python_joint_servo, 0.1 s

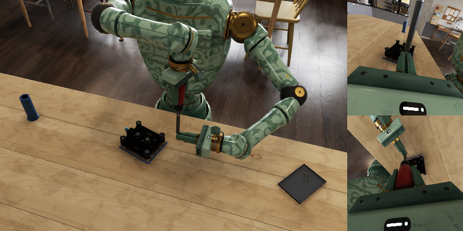R joints 123 -8 -91 68 -108 115 -30, 474 106 283, 0 0 -100, 94 -35 0, 34. L joints 53 52 -65 94 -42 60 -120, 474 114 99, 0 -100 -9, -100 0 0, 3. Torso joints 238. Base. Camera 1168 294 917, -68 -20 -71, -30 95 2
right.servo_j([2.145, -0.144, -1.585, 1.191, -1.885, 2.008, -0.532])
right.gripper.move(0.034)
left.servo_j([0.917, 0.915, -1.131, 1.640, -0.725, 1.046, -2.091])
left.gripper.move(0.003)
torso.move(0.238)
base.move(0.000, 0.000, 0.000)

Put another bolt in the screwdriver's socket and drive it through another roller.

right.servo_j([2.141, -0.143, -1.578, 1.192, -1.895, 2.015, -0.393])
right.gripper.move(0.000)
left.servo_j([0.916, 0.915, -1.130, 1.641, -0.723, 1.045, -2.092])
left.gripper.move(0.000)
